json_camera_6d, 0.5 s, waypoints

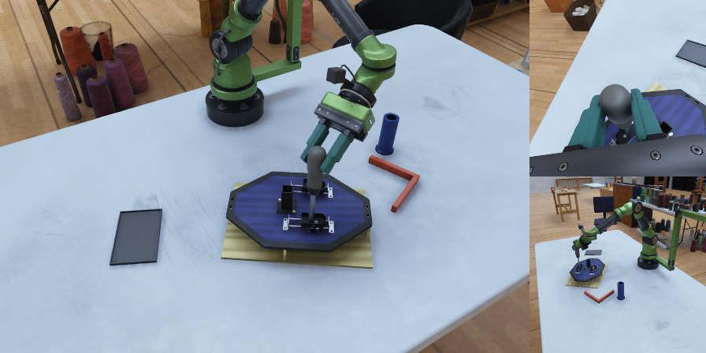R 96 -28 826, -53 84 -6, -76 -44 48, 34. Camera 768, -1 -73 -68
{"arm": {"position": [0.096, -0.028, 0.826], "rotation": [-0.380, -0.306, -0.873, -0.757, -0.439, 0.484], "gripper": 0.034}}

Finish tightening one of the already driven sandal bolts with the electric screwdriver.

{"arm": {"position": [0.096, -0.024, 0.830], "rotation": [-0.386, -0.303, -0.871, -0.755, -0.438, 0.488], "gripper": 0.000}}
